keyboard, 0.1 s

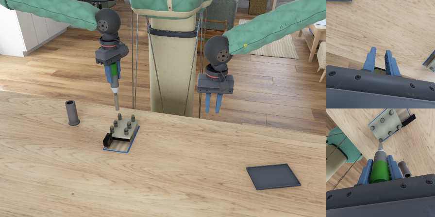R -185 500 961, 0 100 0, -56 0 -83, 32. L 164 541 810, 0 100 0, -100 0 10, 22. Base. Camera 721, 0 55 83, 100 0 0

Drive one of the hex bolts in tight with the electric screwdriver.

R> x32
